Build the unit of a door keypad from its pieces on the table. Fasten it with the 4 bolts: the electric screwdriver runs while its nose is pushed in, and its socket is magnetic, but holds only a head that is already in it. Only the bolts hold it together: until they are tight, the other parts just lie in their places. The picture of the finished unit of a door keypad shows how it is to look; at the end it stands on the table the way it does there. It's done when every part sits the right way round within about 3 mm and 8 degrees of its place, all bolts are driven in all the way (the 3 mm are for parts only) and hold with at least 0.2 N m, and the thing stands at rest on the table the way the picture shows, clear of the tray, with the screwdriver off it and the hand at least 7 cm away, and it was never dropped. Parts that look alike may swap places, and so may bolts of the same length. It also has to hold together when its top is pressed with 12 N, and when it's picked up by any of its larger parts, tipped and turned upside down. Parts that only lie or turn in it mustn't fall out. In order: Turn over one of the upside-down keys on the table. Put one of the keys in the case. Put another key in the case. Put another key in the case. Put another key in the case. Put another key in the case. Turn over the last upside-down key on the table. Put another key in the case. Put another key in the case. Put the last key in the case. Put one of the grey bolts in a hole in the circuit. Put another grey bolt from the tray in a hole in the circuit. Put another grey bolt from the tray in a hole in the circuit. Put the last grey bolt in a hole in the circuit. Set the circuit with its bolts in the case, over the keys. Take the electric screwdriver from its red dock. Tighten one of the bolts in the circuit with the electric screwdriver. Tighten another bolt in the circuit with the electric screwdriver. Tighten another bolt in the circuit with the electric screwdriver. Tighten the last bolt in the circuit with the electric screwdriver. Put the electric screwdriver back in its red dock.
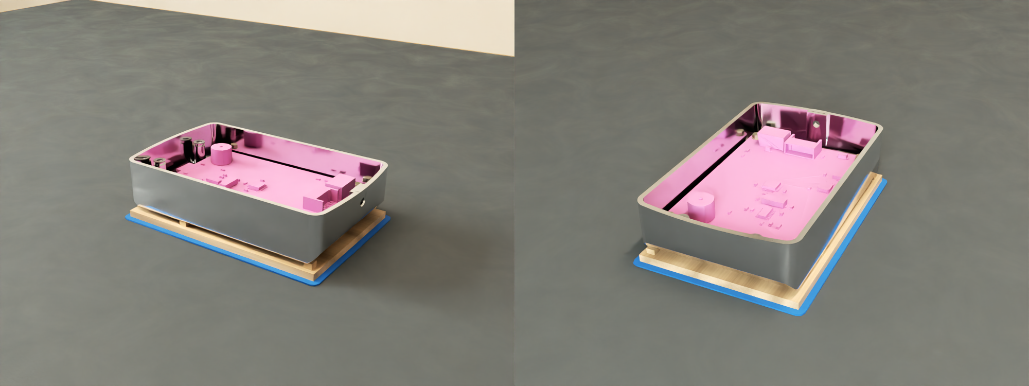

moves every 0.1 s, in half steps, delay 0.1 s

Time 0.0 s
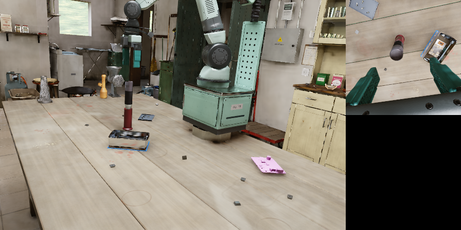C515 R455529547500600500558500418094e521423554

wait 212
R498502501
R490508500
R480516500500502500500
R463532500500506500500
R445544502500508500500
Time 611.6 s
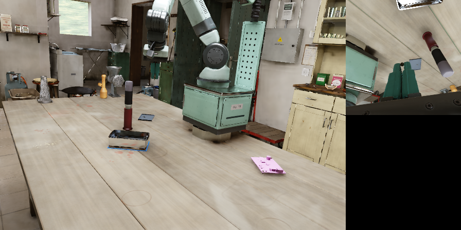C515 R489536514496595532401500487006e505431559

R576502424478454494500
R580502430480454492500
R583502438480456490500
R588500444479456488500
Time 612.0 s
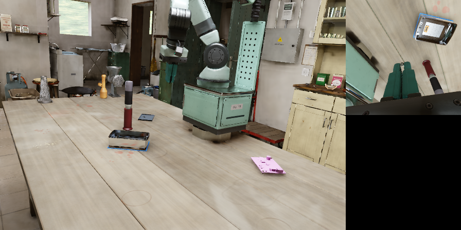C515 R503537501492598518409500458006e506430556

R594500450481456487500
R598502454482456486500
R595506461484456484500
R597514467486456483500
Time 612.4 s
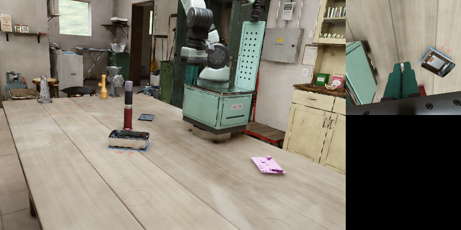C515 R524537490497600503428500431006e503432552

R599524470487458482500
R600536475488458484500
R595544478490460483500
R592552483492462481500
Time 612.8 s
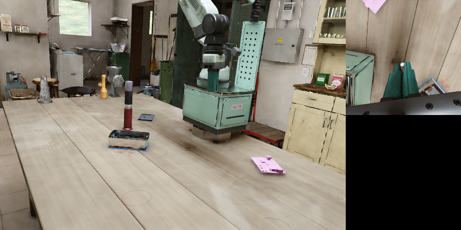C515 R547544484511599494456500410006e499437538

R585560491494464482500
R579568497496466484500
R574572501496468484500
R576574502497470485500
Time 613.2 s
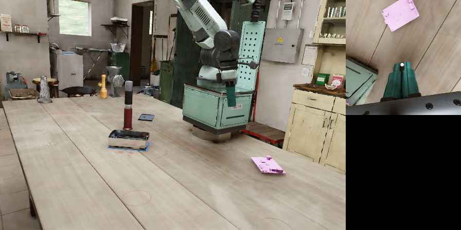C515 R563556482523597495478500402006e499447518

R572574505498472487500
R568578503498474487500e529566400
R560586501499476488500
R546594502500482490500
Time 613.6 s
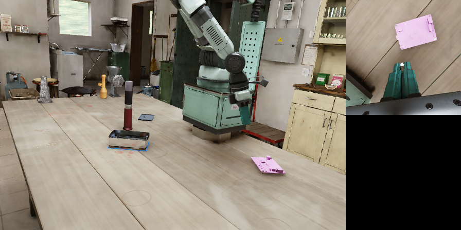C515 R578573483534594500499500400006e505460496

R531598502500486493500e514598426
R513592501
R502584499
R497560500
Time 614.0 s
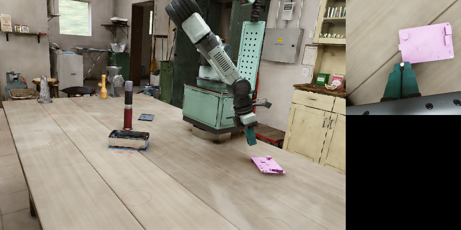C515 R584593483537593503507500400006e506481483

R497536500
R499516498
hold
R500500500
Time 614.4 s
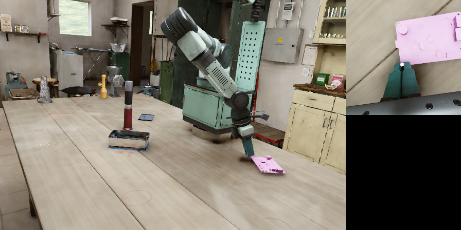C515 R583600483537593502507500400006e504487482

hold
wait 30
R502500499503500500500
R502502499
R500504500
